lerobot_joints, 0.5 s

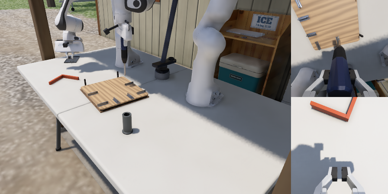R joints -34 5 6 155 61 30 -137, 414 -518 95, 27 36 -89, 79 -61 -1, 8. L joints 37 -16 23 143 8 50 35, 279 -24 276, 1 -1 -100, -33 -94 1, 33. Camera 945 967 587, -56 -67 -48, -77 64 0
{"right_j1.pos": -34.3, "right_j2.pos": 5.3, "right_j3.pos": 6.1, "right_j4.pos": 154.5, "right_j5.pos": 61.1, "right_j6.pos": 30.0, "right_j7.pos": -136.9, "right_grip.pos": 10, "left_j1.pos": 36.8, "left_j2.pos": -15.5, "left_j3.pos": 23.3, "left_j4.pos": 143.4, "left_j5.pos": 7.9, "left_j6.pos": 50.3, "left_j7.pos": 35.3, "left_grip.pos": 42}

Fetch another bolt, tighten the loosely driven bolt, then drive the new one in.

{"right_j1.pos": -34.1, "right_j2.pos": 12.6, "right_j3.pos": -4.7, "right_j4.pos": 151.4, "right_j5.pos": 35.2, "right_j6.pos": 18.4, "right_j7.pos": -119.2, "right_grip.pos": 22, "left_j1.pos": 39.5, "left_j2.pos": -18.3, "left_j3.pos": 24.5, "left_j4.pos": 151.5, "left_j5.pos": 11.0, "left_j6.pos": 45.6, "left_j7.pos": 33.6, "left_grip.pos": 0}
